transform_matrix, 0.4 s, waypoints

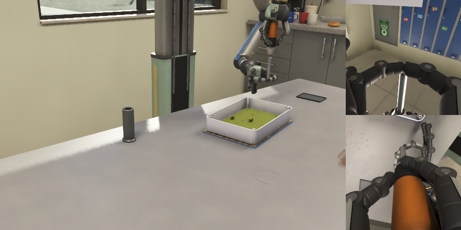R 409 92 288, -5 -2 -100, -86 -50 5, 29, tips 0 -19 144, 23 6 146, 0 28 145, -23 6 146. L 404 88 127, 87 -50 0, 50 87 0, 0, tips 0 9 129, 23 -78 145, 0 -6 131, -23 -77 145. Base. Camera 1288 -1117 514, -73 58 -35, 62 78 1
right matrix: 0.501 -0.864 -0.050 0.409 -0.865 -0.501 -0.017 0.092 -0.010 0.052 -0.999 0.288; gripper: 0.029; thumb: 0.000 -0.019 0.144; index: 0.023 0.006 0.146; middle: 0.000 0.028 0.145; ring: -0.023 0.006 0.146
left matrix: -0.001 0.496 0.869 0.404 -0.004 0.869 -0.496 0.088 -1.000 -0.004 0.001 0.127; gripper: 0.000; thumb: 0.000 0.009 0.129; index: 0.023 -0.078 0.145; middle: 0.000 -0.006 0.131; ring: -0.023 -0.077 0.145
base: 0.000 0.000 0.000

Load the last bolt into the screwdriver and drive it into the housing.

right gripper: 0.015; thumb: 0.000 0.005 0.133; index: 0.023 -0.004 0.141; middle: 0.000 0.007 0.138; ring: -0.023 -0.002 0.143
left matrix: 0.000 0.495 0.869 0.405 -0.004 0.869 -0.495 0.088 -1.000 -0.004 0.002 0.127; thumb: 0.000 -0.003 0.120; middle: 0.000 0.012 0.118; ring: -0.023 -0.078 0.145
